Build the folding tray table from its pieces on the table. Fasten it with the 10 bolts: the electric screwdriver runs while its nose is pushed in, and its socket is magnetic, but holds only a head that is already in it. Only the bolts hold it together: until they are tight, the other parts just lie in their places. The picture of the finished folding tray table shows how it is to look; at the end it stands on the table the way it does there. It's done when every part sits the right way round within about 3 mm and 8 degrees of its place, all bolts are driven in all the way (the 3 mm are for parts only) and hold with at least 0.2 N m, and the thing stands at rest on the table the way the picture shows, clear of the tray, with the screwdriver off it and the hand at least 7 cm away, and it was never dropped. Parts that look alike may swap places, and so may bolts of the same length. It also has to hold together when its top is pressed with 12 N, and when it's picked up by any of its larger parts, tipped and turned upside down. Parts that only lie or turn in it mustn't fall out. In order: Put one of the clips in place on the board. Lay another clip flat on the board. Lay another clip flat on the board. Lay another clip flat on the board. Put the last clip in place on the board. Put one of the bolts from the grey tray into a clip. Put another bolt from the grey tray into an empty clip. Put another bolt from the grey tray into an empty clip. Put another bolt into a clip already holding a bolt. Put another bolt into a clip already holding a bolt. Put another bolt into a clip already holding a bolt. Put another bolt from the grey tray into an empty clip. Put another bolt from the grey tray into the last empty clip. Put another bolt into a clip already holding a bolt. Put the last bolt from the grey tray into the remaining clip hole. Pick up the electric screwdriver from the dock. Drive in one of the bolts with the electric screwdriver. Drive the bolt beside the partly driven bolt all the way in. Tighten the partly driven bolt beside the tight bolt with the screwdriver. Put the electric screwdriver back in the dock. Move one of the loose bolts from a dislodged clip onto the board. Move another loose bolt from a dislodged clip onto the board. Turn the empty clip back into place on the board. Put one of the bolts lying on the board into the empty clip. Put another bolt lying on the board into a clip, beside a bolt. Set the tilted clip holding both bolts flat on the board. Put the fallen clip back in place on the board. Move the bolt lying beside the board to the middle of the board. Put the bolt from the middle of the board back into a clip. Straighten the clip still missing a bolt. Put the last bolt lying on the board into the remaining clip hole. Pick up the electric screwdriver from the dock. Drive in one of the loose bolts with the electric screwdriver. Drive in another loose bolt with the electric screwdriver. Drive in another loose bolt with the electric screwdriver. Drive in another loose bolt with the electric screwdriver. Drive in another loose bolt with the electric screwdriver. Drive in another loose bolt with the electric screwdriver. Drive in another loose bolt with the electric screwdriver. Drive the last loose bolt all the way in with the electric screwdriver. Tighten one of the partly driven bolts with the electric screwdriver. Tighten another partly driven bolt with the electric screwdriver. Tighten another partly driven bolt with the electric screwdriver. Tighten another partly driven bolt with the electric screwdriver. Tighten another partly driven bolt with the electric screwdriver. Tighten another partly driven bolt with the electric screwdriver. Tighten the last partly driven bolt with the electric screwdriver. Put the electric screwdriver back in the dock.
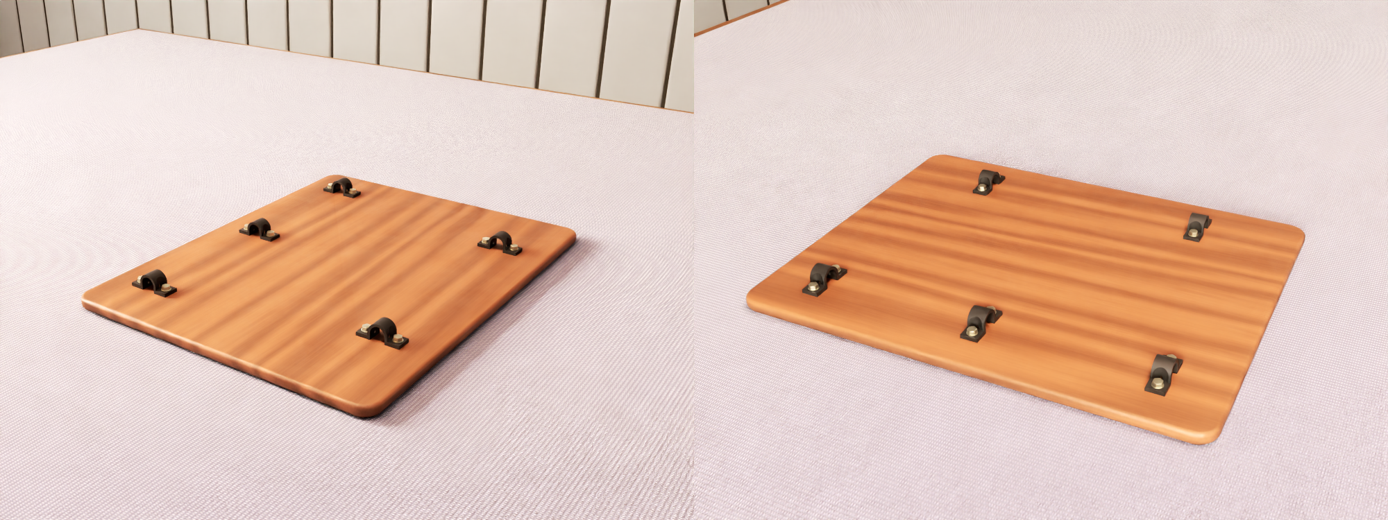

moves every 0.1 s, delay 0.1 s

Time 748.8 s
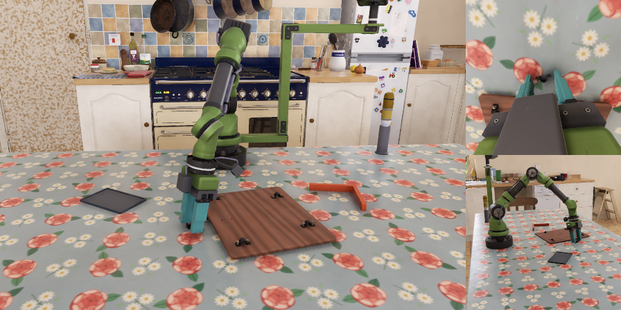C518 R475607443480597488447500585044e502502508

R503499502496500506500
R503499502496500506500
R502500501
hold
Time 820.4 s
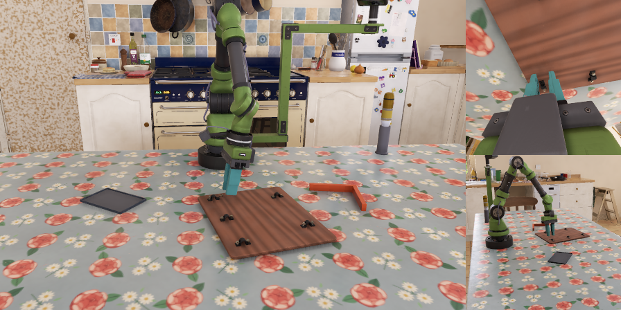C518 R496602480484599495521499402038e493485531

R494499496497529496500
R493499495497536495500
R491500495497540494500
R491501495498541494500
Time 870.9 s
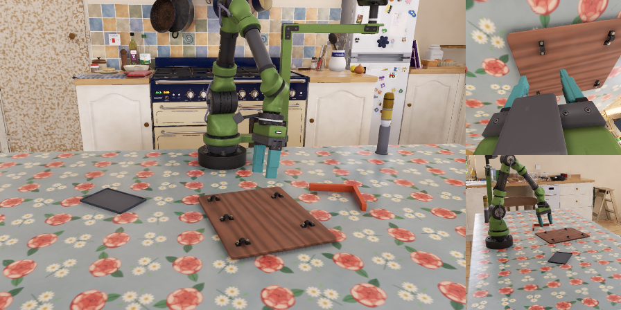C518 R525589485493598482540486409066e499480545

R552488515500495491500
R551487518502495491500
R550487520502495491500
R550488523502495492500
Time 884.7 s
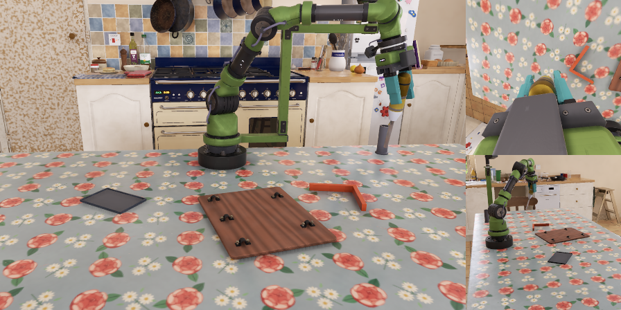C518 R606543490523597488410516459041e521495526

R463499455499535508500
R462500458499535507500
R459500459498534507500
R457499460497534507500
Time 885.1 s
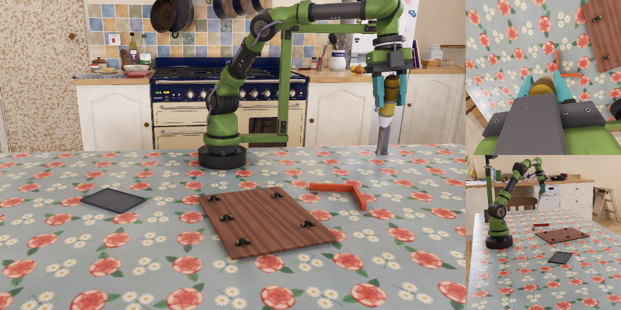C518 R592543474506598480400507503041e521495525

R455499462497535507500
R453499463496535507500
R451500466496535507500
R451500469495534507500
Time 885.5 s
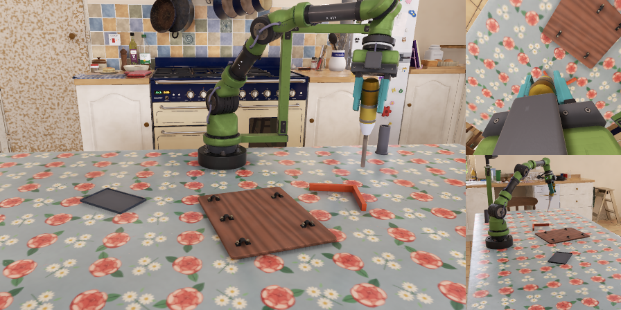C518 R569543457482596478418498557041e522498521

R451500471494534507500
R451501474493533507500
R456511479494529506500e494508487
R463524484495523506500
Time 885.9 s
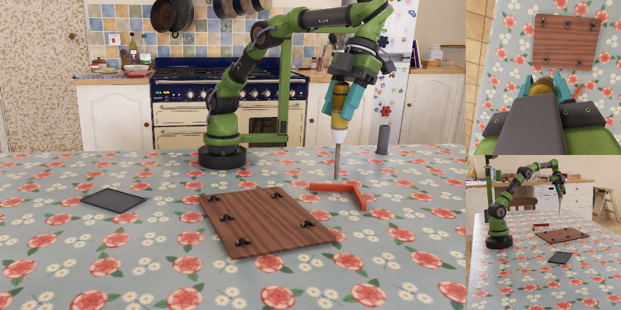C518 R549545446464591483454499589041e521502516

R474532490497516504500
R485533496498509502500
R494525499499504501500
R498514500
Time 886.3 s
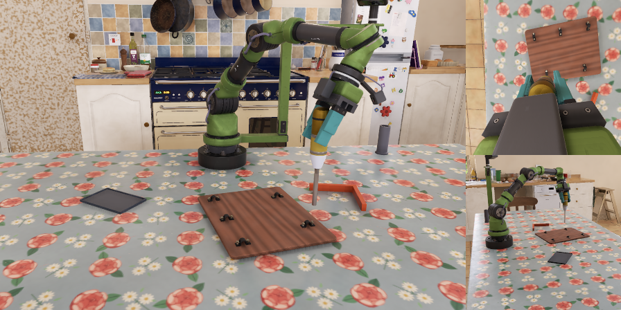C518 R541557444457589486469500595041e519503514

R500506500
hold
hold
hold
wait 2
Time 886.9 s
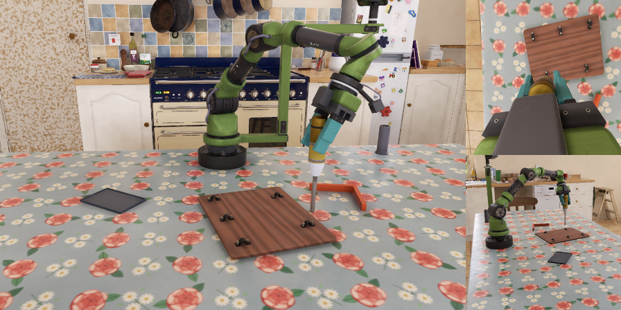C518 R541560444457589486469500595041e518503513

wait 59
R501501500
R502504500
R503508500
R504509500
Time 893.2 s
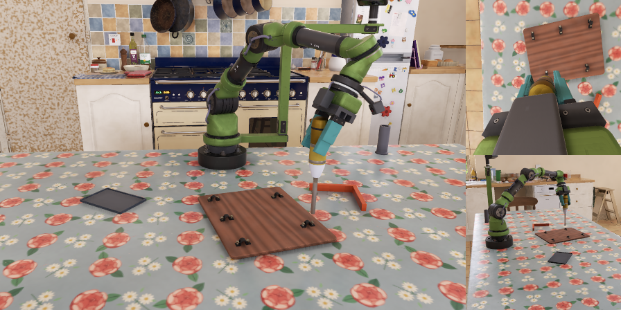C518 R541562443457589486470500595041e519504513

R503509500
R502508501
R501506500
R500504500
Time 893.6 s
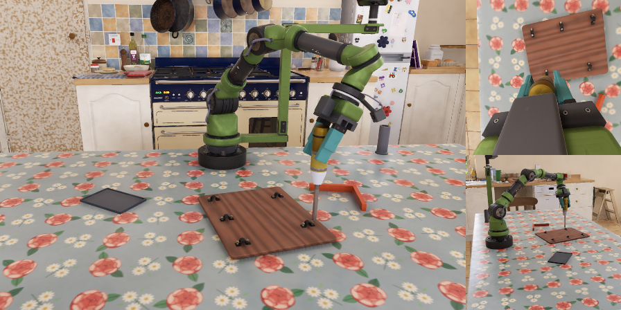C518 R542565444457589486469500595041e519505512

R500502500
hold
R500501500
R500501499
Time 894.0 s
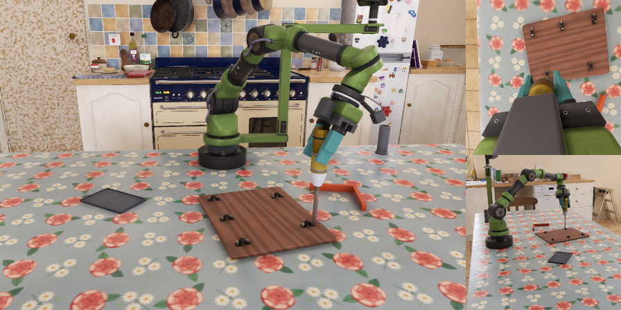C518 R542566443457589486469500595041e519505512

R500501499
hold
R500499500
R500497500
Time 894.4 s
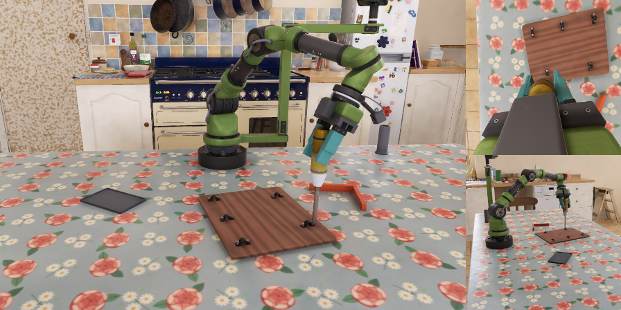C518 R542566443457589486469500595041e519505512

R500494500
R500492499
R498493496
R495495492
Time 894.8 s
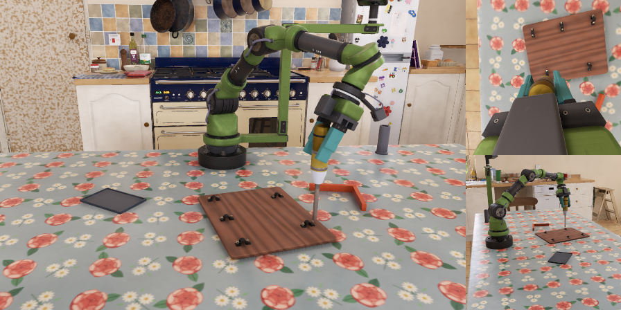C518 R542564442457589486469500595041e519505512

R493497491
R494498492
R496499495
hold
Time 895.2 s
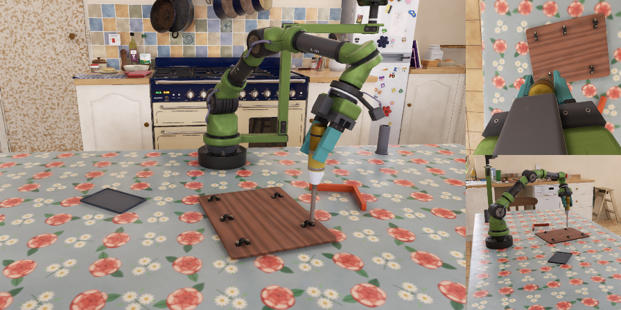C518 R540564440457589486469500595041e519506510

hold
hold
Re517499512
hold
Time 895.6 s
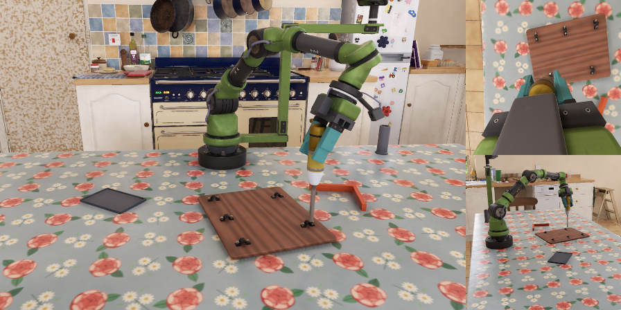C518 R539564439457589487470499595041e521507512

R501497500499500500500
R500499499
hold
hold
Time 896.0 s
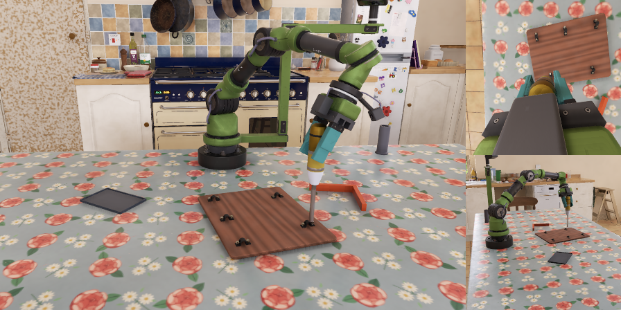C518 R539564439457589486470500595041e523507513

hold
hold
hold
hold
